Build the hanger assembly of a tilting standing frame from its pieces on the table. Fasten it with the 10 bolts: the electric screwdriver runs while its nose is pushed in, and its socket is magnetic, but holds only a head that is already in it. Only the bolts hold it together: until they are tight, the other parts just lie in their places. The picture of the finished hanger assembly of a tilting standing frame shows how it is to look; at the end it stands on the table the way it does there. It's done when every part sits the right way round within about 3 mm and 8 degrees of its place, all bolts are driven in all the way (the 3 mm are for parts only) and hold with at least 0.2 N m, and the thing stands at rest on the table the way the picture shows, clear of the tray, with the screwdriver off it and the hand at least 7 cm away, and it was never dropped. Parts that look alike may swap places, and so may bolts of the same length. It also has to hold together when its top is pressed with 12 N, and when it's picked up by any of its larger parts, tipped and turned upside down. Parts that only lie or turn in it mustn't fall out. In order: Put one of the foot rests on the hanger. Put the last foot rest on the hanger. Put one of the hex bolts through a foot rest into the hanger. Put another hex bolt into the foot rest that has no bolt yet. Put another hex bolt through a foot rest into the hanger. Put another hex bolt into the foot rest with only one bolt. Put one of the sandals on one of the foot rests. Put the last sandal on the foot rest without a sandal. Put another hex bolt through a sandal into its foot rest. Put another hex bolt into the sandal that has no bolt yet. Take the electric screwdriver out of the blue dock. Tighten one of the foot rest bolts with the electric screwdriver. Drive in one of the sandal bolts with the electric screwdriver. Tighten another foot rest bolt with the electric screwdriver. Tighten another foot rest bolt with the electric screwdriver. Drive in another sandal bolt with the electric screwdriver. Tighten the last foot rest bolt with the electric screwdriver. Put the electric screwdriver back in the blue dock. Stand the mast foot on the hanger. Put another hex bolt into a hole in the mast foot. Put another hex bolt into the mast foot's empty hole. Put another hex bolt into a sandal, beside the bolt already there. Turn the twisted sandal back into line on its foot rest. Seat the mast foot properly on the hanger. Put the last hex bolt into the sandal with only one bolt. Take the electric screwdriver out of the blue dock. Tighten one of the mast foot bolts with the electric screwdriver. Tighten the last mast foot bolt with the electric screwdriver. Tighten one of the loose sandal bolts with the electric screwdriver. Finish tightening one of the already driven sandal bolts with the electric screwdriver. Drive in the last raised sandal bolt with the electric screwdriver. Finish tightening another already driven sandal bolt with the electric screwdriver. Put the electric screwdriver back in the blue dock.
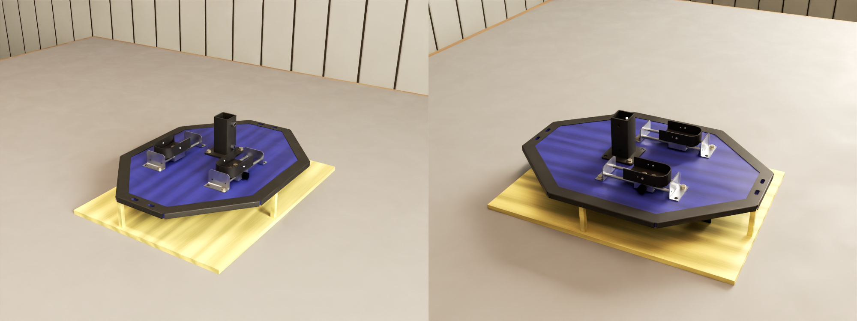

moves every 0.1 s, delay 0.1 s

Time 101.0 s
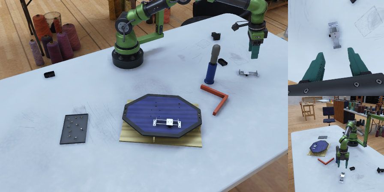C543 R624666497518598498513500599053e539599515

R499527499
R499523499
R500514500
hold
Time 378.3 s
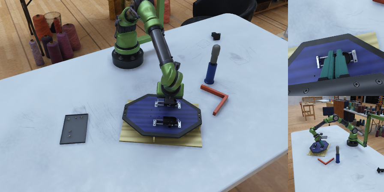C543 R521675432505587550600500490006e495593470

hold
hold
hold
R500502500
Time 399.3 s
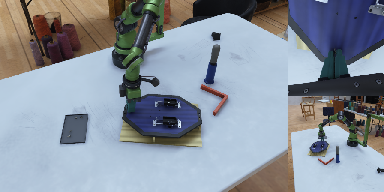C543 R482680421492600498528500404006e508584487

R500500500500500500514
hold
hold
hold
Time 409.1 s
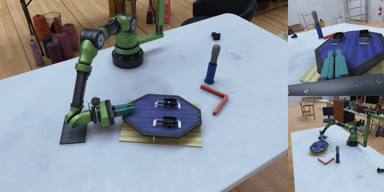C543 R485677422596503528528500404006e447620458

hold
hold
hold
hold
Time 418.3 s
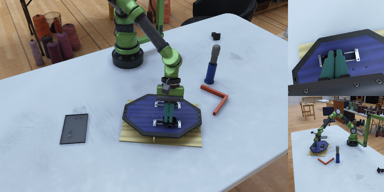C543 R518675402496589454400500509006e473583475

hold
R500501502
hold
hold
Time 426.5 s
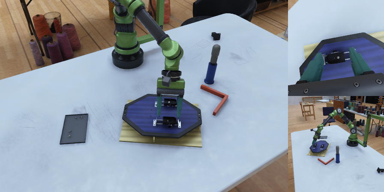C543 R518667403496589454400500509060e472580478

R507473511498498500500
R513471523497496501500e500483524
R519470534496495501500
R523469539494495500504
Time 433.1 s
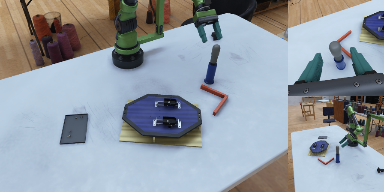C543 R571642490527559424406500467064e494567510

R505516487
R505514487
R505511488
R505509489
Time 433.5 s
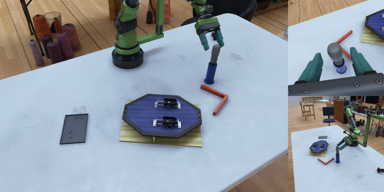C543 R574648484527559423406500467064e499570505

R504508490e505506489
R503505493
R501502497
hold
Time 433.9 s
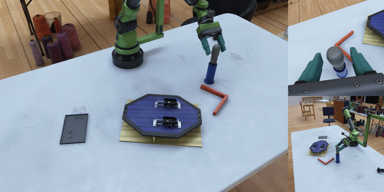C543 R575651481527559424406500467064e501572501

R500500500500500500460
R500500500500500500460
R500500500500500500460
R500500500500500500460
R500500500500500500460
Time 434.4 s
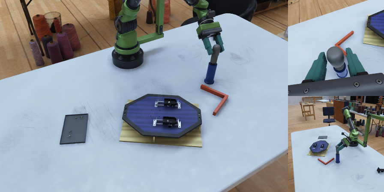C543 R575651481527559424406500467038e501572501

R500500500500500500490
R500500500500500500490
R500500500500500500490
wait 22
R500499500
R500490500
R500480500
R500472500
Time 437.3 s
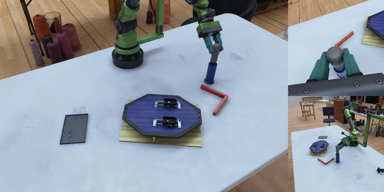C543 R575649481527559424406500467034e500572502

R500469501
R500469501
R500469500
R501469500e486494511
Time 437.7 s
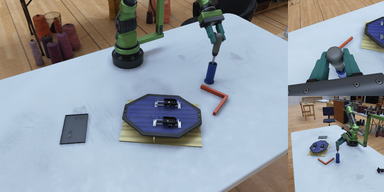C543 R575636481527559424406500467034e493567508

R501471500
R504474501
R510479504500501500500
R525489510500502500500
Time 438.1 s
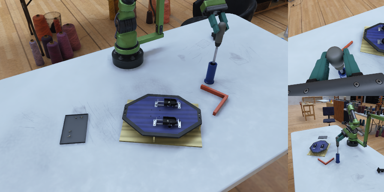C543 R576624482527559424406500467034e488565512

R538499514500503499500
R536504515500503500500
R526504511499502500500
R514502506
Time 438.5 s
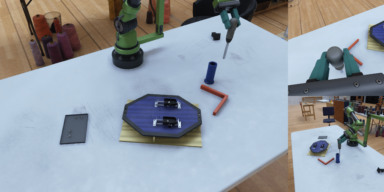C543 R591624487523559423404500472034e506572508

hold
hold
hold
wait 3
R500499500500501500500
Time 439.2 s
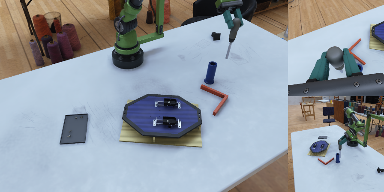C543 R592624488523559423404500471034e507572508

hold
hold
R500500500
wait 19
R498499498
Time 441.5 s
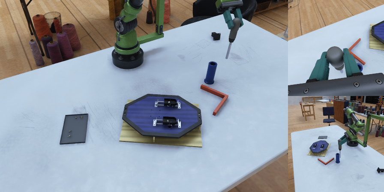C543 R592624488522559423404500472034e507573508

R491498492500503500500
R482497483500506500500e488495496
R471496473500509500500
R464495465500512499500
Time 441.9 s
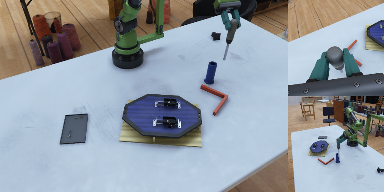C543 R587624483518559421402500478034e505571507

R460494462500513499500
R458494461500514500500e476491502
R459494461500514500500
R460495461500514500500
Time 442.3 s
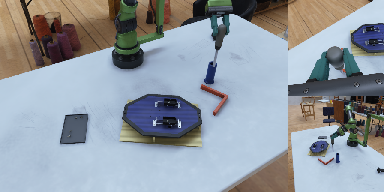C543 R569621466503559420400501497034e494567508

R460497462500513500500
R460498462500513500500
R460499462500514500500
R459500462500514500500
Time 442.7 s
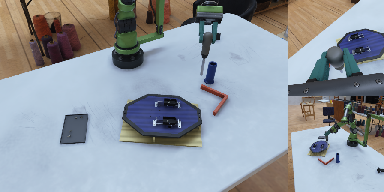C543 R552620450487560421401502517034e487565510

R459503463499514500500e492501493
R460505463499513500500
R461505462500513500500
R461505462500513499500
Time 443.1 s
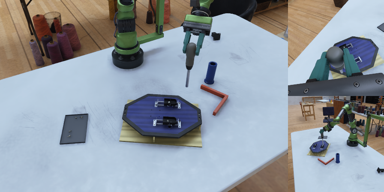C543 R535622433472559425407502536034e483565507

R461509462500514500500
R461511463499513500500
R461511464499513500500e495509476
R462510465500513500500
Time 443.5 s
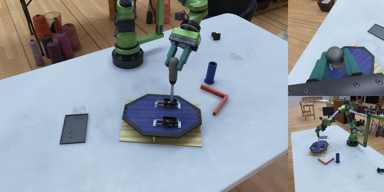C543 R518626417458559432416502554034e482568500

R465510467500512500500
R471511472499510500500
R480514481499507500500
R489514491500504500500
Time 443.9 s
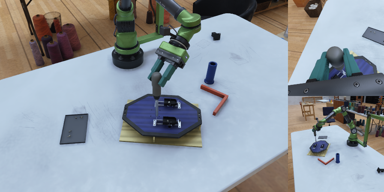C543 R504631404447560440426503568034e481572490

R496507497
hold
hold
hold
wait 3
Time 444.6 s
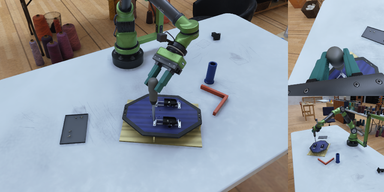C543 R502634402446560441428503569034e481574487

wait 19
R500500500
R500502500
R501504499
R501505499
R500505500
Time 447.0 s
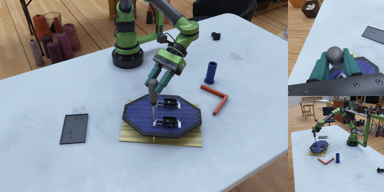C543 R503635402446560441428503569034e481574487

R500505500
R500505500
R500504500
R501504500
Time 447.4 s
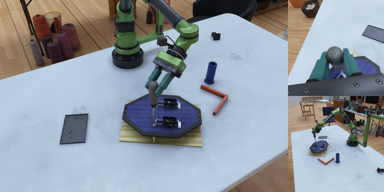C543 R503638402446560441428503569034e481575486

hold
R500501501
hold
R499500500
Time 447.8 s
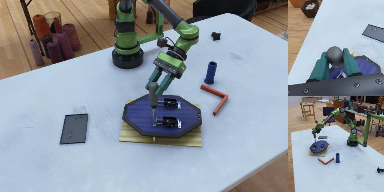C543 R503638402446559441428503569034e482575486

R500500499
R501500498
hold
R502500499
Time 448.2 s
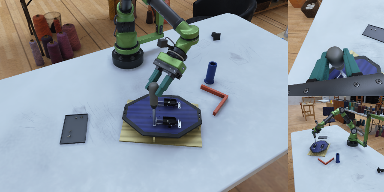C543 R503638402445560441428502569034e482575485

R502500500
R501500501
R501500501
R500500502
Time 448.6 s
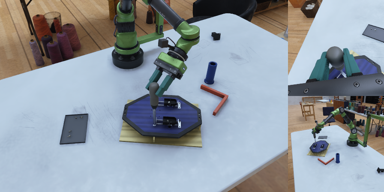C543 R503639402445559441428502569034e482576485

hold
R499500501
R499500499
R500500498
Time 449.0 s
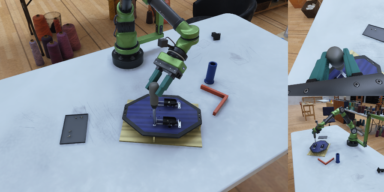C543 R503639402446559441428503569034e482575486

hold
R500499500
hold
R501500501
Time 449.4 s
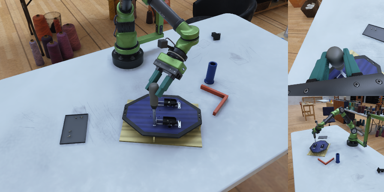C543 R503639402445560441428502569034e482575485

hold
hold
hold
hold
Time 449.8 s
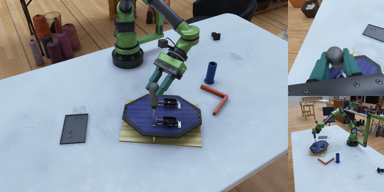C543 R503639402445559441428502569034e482575485

hold
hold
R500503500
R500505500500500499500
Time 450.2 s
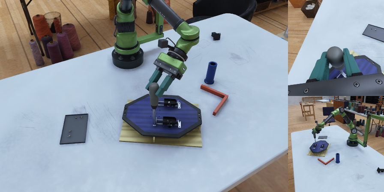C543 R503639402445559441428502569034e482575485

R500507500
R501508500
R501506501
hold
